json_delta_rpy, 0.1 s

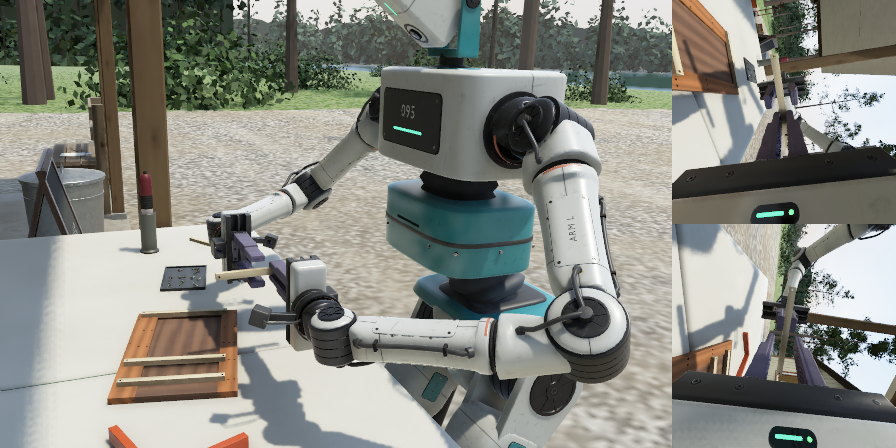R 412 -14 909, -1 100 0, 0 0 100, 34. L 381 8 910, 0 -100 0, 0 0 100, 10. Base. Camera 656 948 1257, -36 -90 -26, -93 37 2

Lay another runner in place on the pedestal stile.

{"left": {"grip": 0.00}}
